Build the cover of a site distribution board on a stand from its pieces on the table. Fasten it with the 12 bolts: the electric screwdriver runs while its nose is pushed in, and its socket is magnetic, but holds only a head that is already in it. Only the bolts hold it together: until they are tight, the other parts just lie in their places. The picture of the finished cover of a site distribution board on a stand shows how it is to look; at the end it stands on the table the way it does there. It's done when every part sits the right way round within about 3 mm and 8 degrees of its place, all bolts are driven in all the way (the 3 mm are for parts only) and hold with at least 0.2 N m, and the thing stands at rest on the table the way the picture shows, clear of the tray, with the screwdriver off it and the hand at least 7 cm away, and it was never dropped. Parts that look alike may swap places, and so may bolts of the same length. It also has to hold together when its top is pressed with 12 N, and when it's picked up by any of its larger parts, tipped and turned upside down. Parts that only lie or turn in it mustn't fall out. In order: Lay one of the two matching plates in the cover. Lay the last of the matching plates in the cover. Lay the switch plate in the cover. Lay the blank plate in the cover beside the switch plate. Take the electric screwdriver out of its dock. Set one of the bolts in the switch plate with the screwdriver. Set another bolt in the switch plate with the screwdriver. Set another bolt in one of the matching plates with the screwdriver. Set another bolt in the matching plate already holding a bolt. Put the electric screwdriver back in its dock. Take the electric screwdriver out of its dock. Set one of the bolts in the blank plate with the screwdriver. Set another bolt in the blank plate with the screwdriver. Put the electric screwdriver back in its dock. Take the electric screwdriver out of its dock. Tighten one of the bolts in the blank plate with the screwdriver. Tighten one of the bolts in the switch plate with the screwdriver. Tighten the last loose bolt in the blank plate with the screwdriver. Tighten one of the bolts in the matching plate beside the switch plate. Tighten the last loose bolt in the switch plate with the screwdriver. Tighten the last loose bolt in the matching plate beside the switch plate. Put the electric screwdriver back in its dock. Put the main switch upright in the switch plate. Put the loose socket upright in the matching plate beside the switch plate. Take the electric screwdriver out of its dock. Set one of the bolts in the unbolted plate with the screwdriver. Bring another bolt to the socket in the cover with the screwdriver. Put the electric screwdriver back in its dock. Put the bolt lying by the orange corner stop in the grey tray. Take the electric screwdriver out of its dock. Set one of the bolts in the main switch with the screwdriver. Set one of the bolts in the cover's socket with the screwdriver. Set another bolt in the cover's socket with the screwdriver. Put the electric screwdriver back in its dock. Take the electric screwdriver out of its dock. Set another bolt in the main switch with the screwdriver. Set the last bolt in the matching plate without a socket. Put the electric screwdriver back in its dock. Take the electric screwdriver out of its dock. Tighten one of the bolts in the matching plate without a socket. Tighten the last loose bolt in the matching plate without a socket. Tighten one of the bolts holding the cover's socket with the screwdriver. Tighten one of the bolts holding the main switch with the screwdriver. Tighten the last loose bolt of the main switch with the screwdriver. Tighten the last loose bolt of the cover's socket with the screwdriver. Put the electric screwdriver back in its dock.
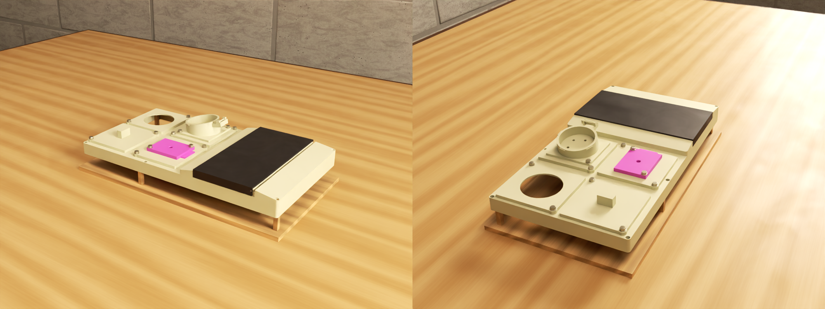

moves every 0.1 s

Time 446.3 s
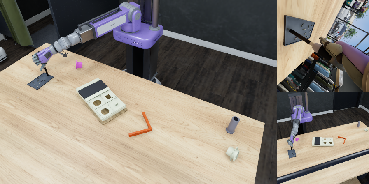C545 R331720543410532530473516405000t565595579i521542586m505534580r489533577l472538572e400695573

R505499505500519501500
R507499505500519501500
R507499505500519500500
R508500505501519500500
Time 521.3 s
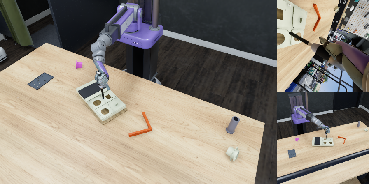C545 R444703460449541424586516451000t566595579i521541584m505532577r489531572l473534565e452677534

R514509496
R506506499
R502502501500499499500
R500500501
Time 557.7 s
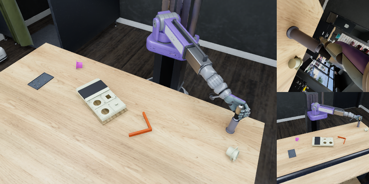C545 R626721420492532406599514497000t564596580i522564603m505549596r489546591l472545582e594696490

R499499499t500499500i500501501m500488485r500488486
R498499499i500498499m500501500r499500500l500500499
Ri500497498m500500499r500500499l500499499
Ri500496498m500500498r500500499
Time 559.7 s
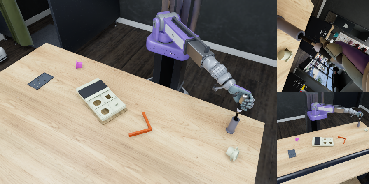C545 R626701419493532405599514497000t565595579i522552593m505540586r489538581l472542576e594679490

R499468500
R499475500
R499483501i500497496r500499496
R500489501
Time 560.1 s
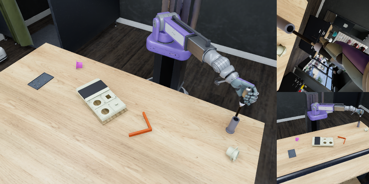C545 R626691418493532405599514497000t565595579i522551592m505539585r489537580l472542575e594671489

Rm500498495
hold
Rr500499496
hold
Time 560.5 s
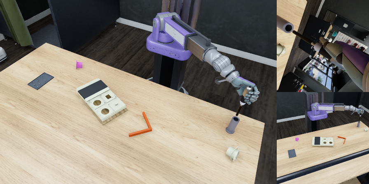C545 R626690418493531405599514497000t565595579i522550591m505539584r489537580l472541575e594670489

hold
hold
hold
hold
hold
R499498501501500500500
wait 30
B500498500
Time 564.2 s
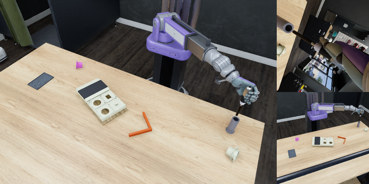C545 R626690418493532406599514497000t565595579i522550591m505539584r489537580l472541575e594670489

B500490500
R499498502 B500479500
B500468500
B500457501
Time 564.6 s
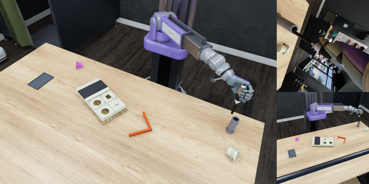C545 R619690422492532406599514497000t565595579i522550591m505539584r489537580l472541575e586670494

B500448501
B500441500
B500438500
B500434501
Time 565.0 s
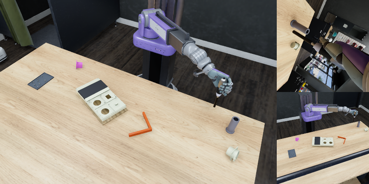C545 R597690434493532405599514497000t565595579i522550591m505539584r489537580l472541575e565670505

B500434501
B500436500
B500441500
B500448500
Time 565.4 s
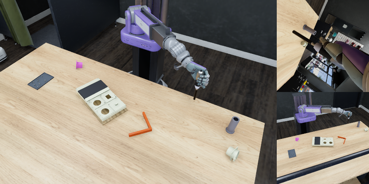C545 R573690448493532405599514497000t565595579i522550591m505539584r489537580l472541575e541670518

B500456501
B500465501
B500477500
B500488500
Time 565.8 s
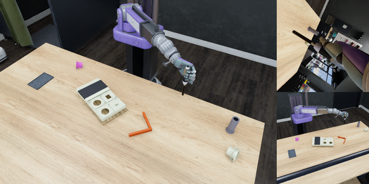C545 R560690455493532405599514497000t565595579i522550591m505539584r489537580l472541575e528670526

hold
hold
hold
hold
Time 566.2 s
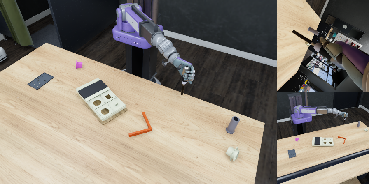C545 R560690455493532405599514497000t565595579i522550591m505539584r489537580l472541575e528670526

hold
hold
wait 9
R498497501
R496495501
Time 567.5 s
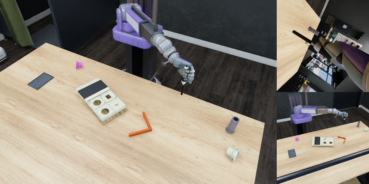C545 R559690455493532405599514497000t565595579i522550591m505539584r489537580l472541575e527670526

R490495500501501500500
R483495498502503501500
R473496495502505501500
R464497492503507501500
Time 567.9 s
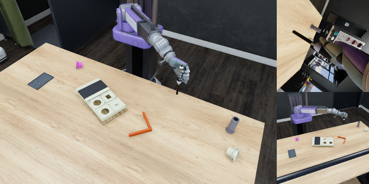C545 R550688454488534407599515493000t565595579i522550591m505539584r489537580l472541575e523668526

R455498490503508501500
R450498489502510501500
R447499489502511501500
R448498491502511501500
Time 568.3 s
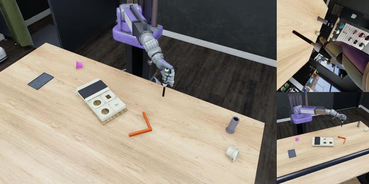C545 R529689449474536410596517479000t565595579i522550591m505539584r489537580l472541575e511666523

R447498493502511500500
R446498495501511500500
R445498495501511501500
R445498495502512501500
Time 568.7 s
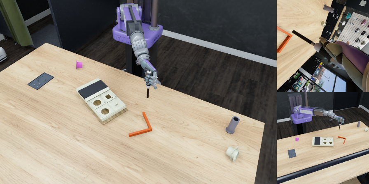C545 R505689446461538416592518465000t565595579i522550591m505539584r489537580l472541575e498666521

R447500497502512500500
R448501499501511500500
R448503502501511501500
R448504504501511501500
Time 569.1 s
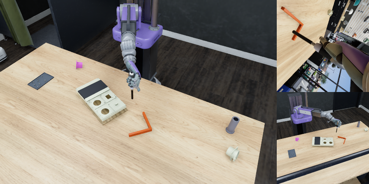C545 R482690446448539424585520451000t565595579i522550591m505539584r489537580l472541575e486666521

R448505506501511500500
R448506507501511500500
R447507509501511500500
R448506510500511500500
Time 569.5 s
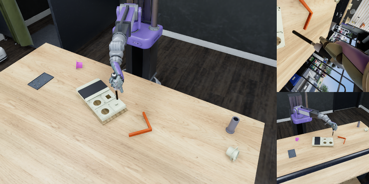C545 R460694449437540434577520439000t565595579i522550591m505539584r489537580l472541575e473668522

R449506511500511501500
R449507511501511501500i500497496
R451507513501511500500
R452506515500511500500
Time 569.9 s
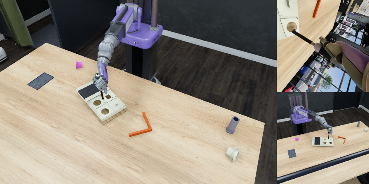C545 R438697454427540445566521428000t565595579i522549591m505539584r489536580l472541575e461671524

R453505517500511500500r500499496
R453505517500511500500
R453505518500511500500
R452506520500511501500
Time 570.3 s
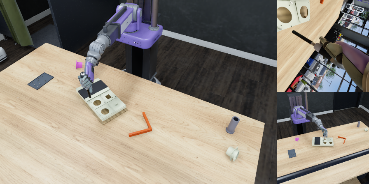C545 R417700461419539457554520418000t565595579i522549591m505538584r489536580l472541575e450674528

R452506521500511501500
R452507522500511500500
R453507525500510500500
R454506527499510501500
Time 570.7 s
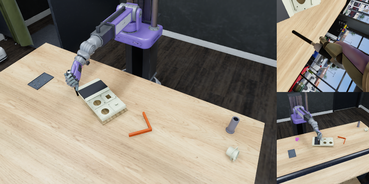C545 R396704471413538469541520411000t565595579i522549590m505538584r489536580l472541575e439677533

R453505529499511501500
R454505529500511500500
R456505530500511500500
R456506532499511501500l500499498
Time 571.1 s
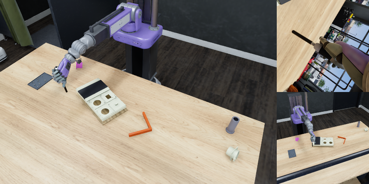C545 R377706484409537483526520405000t565595579i522549590m505538584r489536580l472541575e427680539

R457505533499510501500
R458504534499510501500
R459504535499511501500
R461505535500511501500
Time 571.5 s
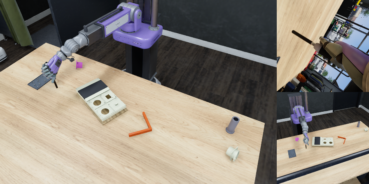C545 R358709498407536496511518402000t565595579i522549590m505538584r489536580l472541575e416683547

R462505535500510501500m500499495
R463504536499510501500
R464504537499510501500
R465505537499509501500r500499496
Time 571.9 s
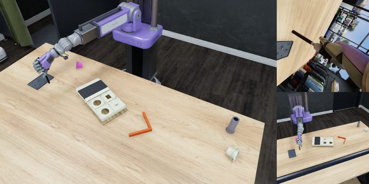C545 R342712514406534509497517402000t565595579i522549590m505538584r489536579l472541575e406686555

R467507533499508501500
R471510527499506501500
R478511518500504500500
R485510510500502500500
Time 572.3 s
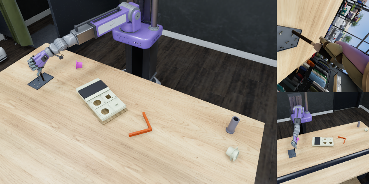C545 R331716524407533516489516402000t565595579i522549590m505538584r489536579l472541575e397691561

R491506504
R497504501
R500501501
hold
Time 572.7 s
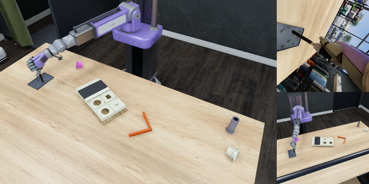C545 R329718525407533516489516402000t565595579i522549590m505538584r489536579l472541575e395693562

hold
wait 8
R500499500
R498500500
R496501500
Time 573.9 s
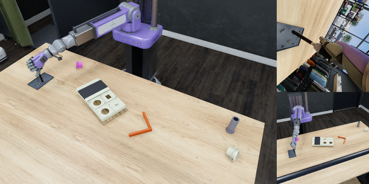C545 R328719525407533516489516402000t565595579i522549590m505538584r489536579l472541575e395693561

R494503500
R494505501
R495505501
R496504501
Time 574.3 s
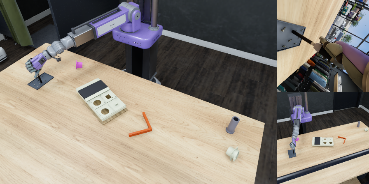C545 R326721524407533516489516402000t565595579i522549590m505538584r489536579l472541575e393695561

R498502501
R500501501
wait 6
R500499501
hold
hold
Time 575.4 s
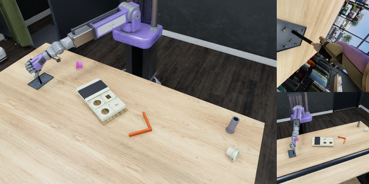C545 R325722525407533516489516402000t565595579i522549590m505538584r489536579l472541575e392696561

hold
hold
hold
R501499501
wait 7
R501496499
R502493498
R504490493499500500500
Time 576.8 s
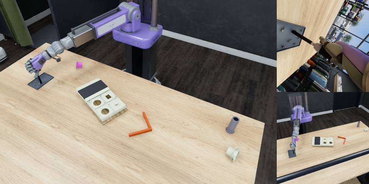C545 R326721524407533516489516402000t565595579i522549590m505538584r489536579l472541575e392695561

R505488489
R506490488
R506494490
R504497494499500500500
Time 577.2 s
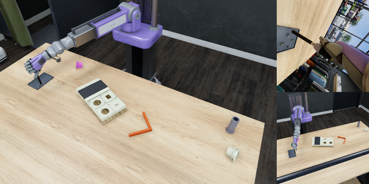C545 R328718519407533516489516402000t565595579i522549590m505538584r489536579l472541575e394693556

R501498499
hold
hold
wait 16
R498500503
